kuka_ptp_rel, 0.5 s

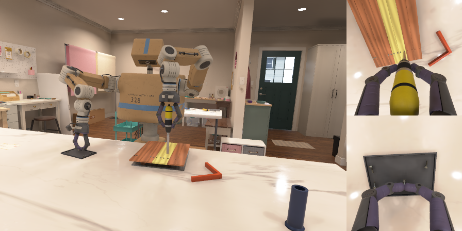R joints 106 24 -119 99 -65 2 -90, 429 -226 11, 10 -3 -99, -28 -96 0, 0, tips 0 -7 129, 0 7 129. L joints 129 19 -121 79 -80 35 49, 460 249 195, 0 1 -100, 9 100 1, 25, tips 0 21 146, 0 -21 146. Torso joints 397. Base. Camera 1324 480 378, -96 -23 -16, -24 97 4

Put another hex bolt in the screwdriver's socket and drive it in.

R: PTP_REL {A1 0.07, A2 0.01, A3 0.02, A4 0.04, A5 -0.03, A6 0.04, A7 0.03}
R: GRIP(0.3)
L: PTP_REL {A1 -0.25, A2 0.45, A3 -2.17, A4 2.33, A5 3.72, A6 -0.53, A7 2.47}
L: GRIP(10.9)
